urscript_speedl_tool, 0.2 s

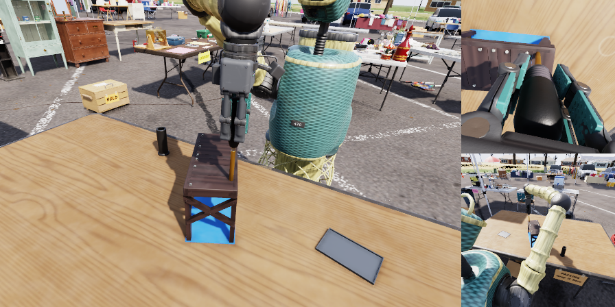R 20 236 483, -1 100 0, -22 0 -98, 33. Base. Camera 564, 3 53 85, 100 -5 0

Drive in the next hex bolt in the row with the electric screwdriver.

speedl(in_tool([-0.004, -0.001, -0.043, 0.00, 0.00, 0.00]), a=5)
rq_move(202)
set_base([0.000, 0.000, 0.00])
